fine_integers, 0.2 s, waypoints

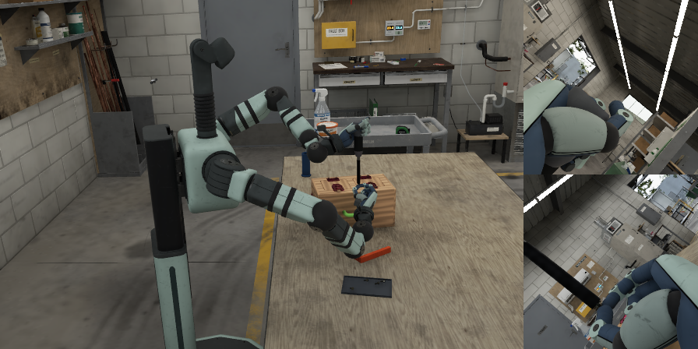R 555 -60 216, -21 91 37, 98 18 12, 0, tips 16 34 90, 16 45 91, 5 38 53, -8 36 47. L 584 -101 437, 65 -70 30, -65 -72 -24, 0, tips 32 -54 86, 16 -30 64, 4 -27 61, -8 -25 56. Base. Camera -135 -1635 892, 20 92 -34, 97 -23 -5
55477,-6007,21575,-7402,-10630,-12741,0,1563,3361,9000,1586,4477,9111,549,3758,5288,-824,3576,4713,58437,-10062,43664,13981,-8326,21415,0,3230,-5358,8601,1649,-2962,6449,436,-2745,6129,-777,-2541,5581,0,0,0

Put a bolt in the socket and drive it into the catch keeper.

55412,-6113,21562,-8010,-10815,-12330,0,1590,3942,8685,1700,3834,8704,549,3763,5285,-822,3579,4705,58388,-10105,43797,14174,-8235,21393,0,2830,-6345,7988,1734,-3581,4193,463,-3796,4417,-673,-3692,4096,-9,25,1
